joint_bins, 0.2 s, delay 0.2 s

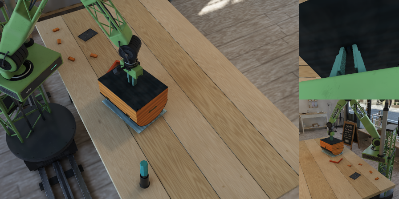R joints -15 31 118 1 31 121, 705 177 193, 0 0 -100, -96 28 0, 20. Torso joints 617. Base. Camera 1313 -710 1368, -32 55 -77, 87 49 -1

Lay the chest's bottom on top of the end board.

128 126 128 128 130 128 50 128 128 128 128
